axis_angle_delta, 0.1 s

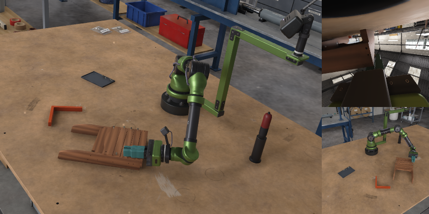R 471 245 839, 73 -68 -9, 68 73 0, 6. Camera 1159 1131 1696, -59 -63 -51, -77 62 11

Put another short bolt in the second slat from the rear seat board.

position: -0.2 -0.1 -0.1; rotation: 0.33 0.90 -0.27 0.3; gripper: 0.0
